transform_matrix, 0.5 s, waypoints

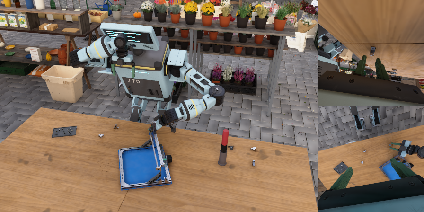R 365 -11 383, 0 -1 -100, 0 100 -1, 110. L 394 162 45, -25 -66 -71, 93 -36 1, 27. Base. Camera 1898 658 1190, -81 -24 -53, -28 96 -2
right matrix: -1.000 -0.001 -0.004 0.365 -0.001 1.000 -0.008 -0.011 0.004 -0.008 -1.000 0.383; gripper: 0.110
left matrix: 0.264 0.931 -0.252 0.394 0.660 -0.365 -0.657 0.162 -0.703 0.007 -0.711 0.045; gripper: 0.027
base: 0.000 0.000 0.000

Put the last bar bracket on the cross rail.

right matrix: -1.000 -0.001 -0.004 0.365 -0.001 1.000 -0.008 -0.011 0.004 -0.008 -1.000 0.382
left matrix: 0.268 0.929 -0.255 0.395 0.659 -0.370 -0.655 0.162 -0.703 0.007 -0.711 0.012
